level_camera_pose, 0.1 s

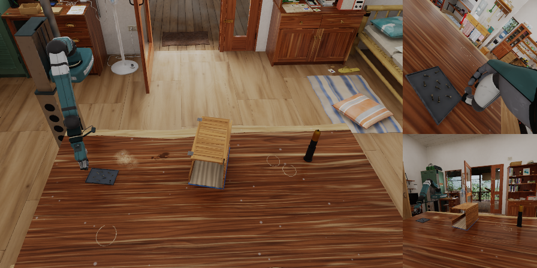R -560 1196 1012, 10 99 -11, 22 -13 -97, 0, tips 18 36 107, 19 58 108, 7 43 74. Base. Camera 1282, 1 69 73, 100 -1 0
R360799503510599489522487403000t500500500i500500500m500500500 B500500500

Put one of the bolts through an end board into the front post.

R361808503510599489522487403000
